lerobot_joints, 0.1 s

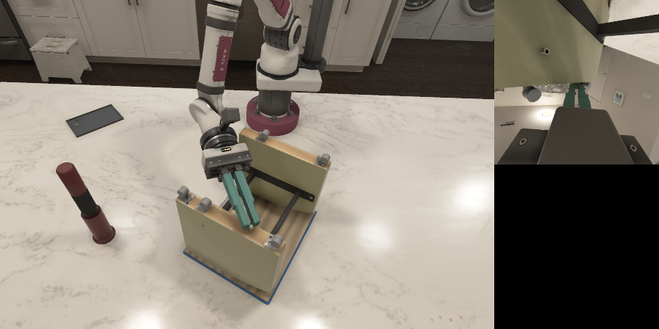R joints 29 40 118 102 77 -9, 525 -81 202, 91 36 -20, -38 92 -8, 6. Camera 796 -96 610, -69 2 -72, -1 100 4
{"j1.pos": 28.9, "j2.pos": 40.2, "j3.pos": 118.4, "j4.pos": 102.2, "j5.pos": 77.5, "j6.pos": -8.9, "grip.pos": 7}

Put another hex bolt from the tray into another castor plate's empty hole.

{"j1.pos": 29.0, "j2.pos": 40.5, "j3.pos": 118.1, "j4.pos": 102.1, "j5.pos": 77.4, "j6.pos": -8.7, "grip.pos": 0}
